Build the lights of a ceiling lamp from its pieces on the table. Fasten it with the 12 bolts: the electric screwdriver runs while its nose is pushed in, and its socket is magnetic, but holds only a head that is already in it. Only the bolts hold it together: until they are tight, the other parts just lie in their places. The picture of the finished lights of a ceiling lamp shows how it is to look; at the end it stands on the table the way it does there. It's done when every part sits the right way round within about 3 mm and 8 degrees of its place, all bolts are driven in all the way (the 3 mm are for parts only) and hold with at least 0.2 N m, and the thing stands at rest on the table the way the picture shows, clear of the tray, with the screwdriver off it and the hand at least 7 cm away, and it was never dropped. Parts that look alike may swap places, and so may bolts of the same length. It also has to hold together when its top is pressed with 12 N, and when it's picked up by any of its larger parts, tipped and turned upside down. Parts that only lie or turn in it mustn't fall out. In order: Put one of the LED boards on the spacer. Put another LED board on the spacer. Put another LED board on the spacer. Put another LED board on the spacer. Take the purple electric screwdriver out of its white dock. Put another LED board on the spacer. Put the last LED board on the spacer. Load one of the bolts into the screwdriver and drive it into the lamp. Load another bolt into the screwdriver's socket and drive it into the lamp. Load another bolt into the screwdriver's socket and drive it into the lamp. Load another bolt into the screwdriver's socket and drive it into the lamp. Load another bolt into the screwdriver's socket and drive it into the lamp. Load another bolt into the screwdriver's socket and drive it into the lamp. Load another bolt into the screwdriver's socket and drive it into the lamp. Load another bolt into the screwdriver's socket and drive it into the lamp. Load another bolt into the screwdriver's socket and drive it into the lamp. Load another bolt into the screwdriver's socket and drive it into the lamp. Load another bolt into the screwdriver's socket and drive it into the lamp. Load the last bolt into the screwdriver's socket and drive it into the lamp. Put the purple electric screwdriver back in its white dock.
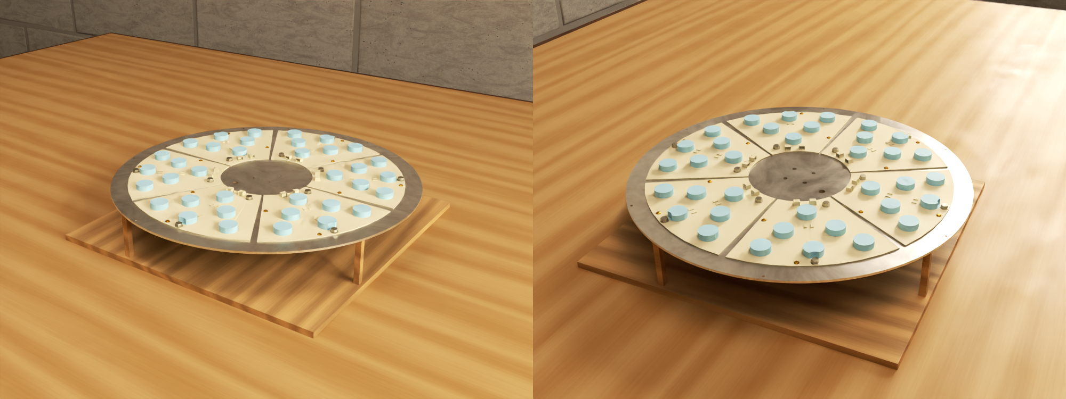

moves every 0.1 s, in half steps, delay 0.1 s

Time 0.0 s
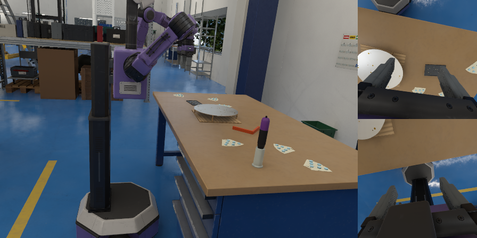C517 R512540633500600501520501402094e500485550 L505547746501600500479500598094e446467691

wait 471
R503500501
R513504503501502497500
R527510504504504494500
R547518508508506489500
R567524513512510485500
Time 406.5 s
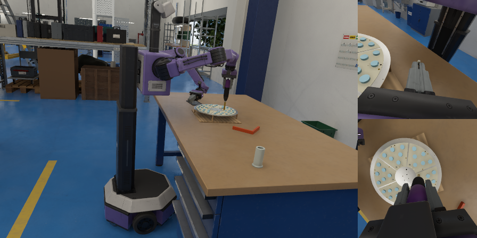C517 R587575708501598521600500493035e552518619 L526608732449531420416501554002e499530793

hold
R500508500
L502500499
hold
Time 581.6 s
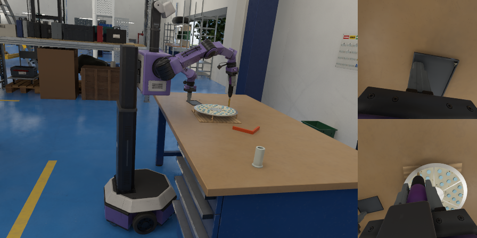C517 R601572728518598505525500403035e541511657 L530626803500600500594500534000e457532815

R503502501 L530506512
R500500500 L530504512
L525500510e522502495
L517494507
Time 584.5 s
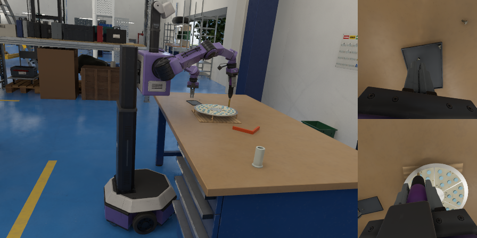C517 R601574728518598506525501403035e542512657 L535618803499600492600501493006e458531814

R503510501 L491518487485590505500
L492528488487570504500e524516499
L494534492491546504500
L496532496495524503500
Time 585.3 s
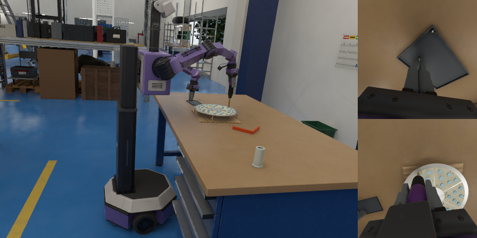C517 R601575728518598506525501403035e542511657 L533624801490598485583500445006e462534814

hold
R503510501
hold
L503500501
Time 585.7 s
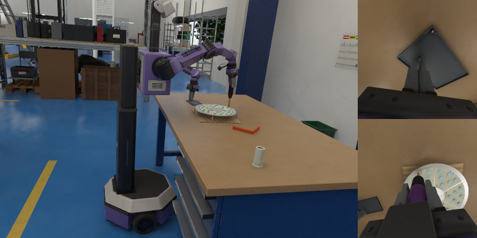C517 R601575728518598506525501403035e542511657 L533624801490598485583500445006e462534814

hold
hold
hold
hold
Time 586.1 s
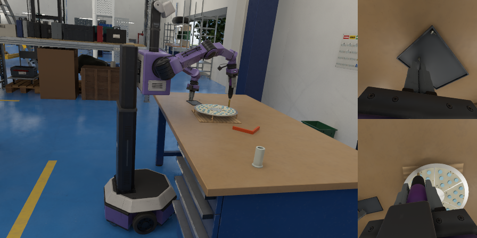C517 R602575728518598506525501403035e542512657 L533624801490598485583500445006e462534814

hold
hold
R502510499
hold
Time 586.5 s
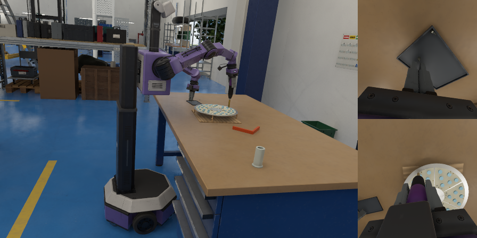C517 R602575728518598506525501403035e542512657 L533624801490598485583500445006e463534814

hold
hold
hold
hold
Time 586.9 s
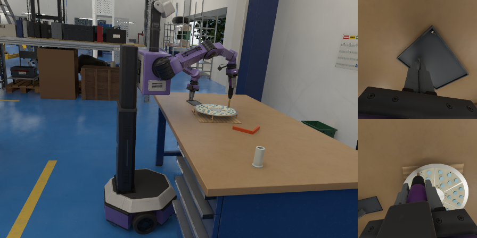C517 R602575728518598506526501403035e542512657 L533624801490598485583500445006e463534814

hold
R501508502499500498500
hold
hold
hold
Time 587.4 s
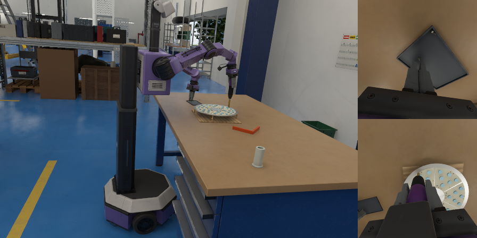C517 R601575728518598506526501403035e542511657 L533624801490598485583500445006e463534814

hold
hold
hold
hold
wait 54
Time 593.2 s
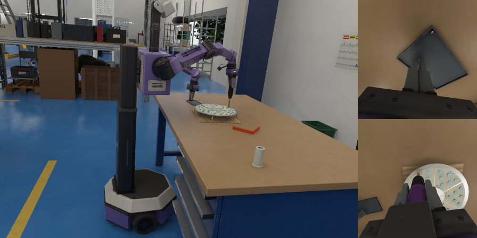C517 R601575728518598506526501403035e542511657 L533624801490598485583500445006e463534814

hold
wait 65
R502490499 L500502500500498500500
R502450499e495492498 L502504499500494500500
R493420499500494500500 L502508499500484500500
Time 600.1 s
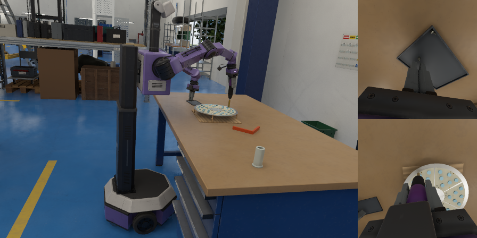C517 R601575728518598506526501403035e542511657 L533624801490598485584500445006e462534814

R474406497500484500500 L504512498500474500500
R446416496500466500500 L503512496500468500500
R419444491500446500500 L501510497499470498500
R400468488500430500500 L502510499499478498500
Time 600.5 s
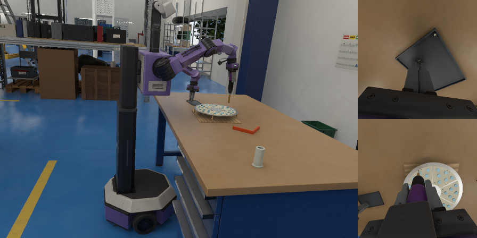C517 R598563727518598507534501406035e540504653 L534625801492598484590500456006e462535814

R385484486500418500500e499450413 L502508499
R377490483500414500500 L502508499
R375492482500412500500
R375492482500412500500
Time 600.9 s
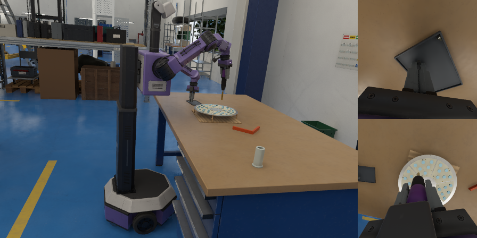C517 R581560726514598514569500427035e539497640 L534627801494598483593500463006e462535814

R375494482498412501500e508492436
R378494485498416501500
R385494486498420501500
R402492487500432500500
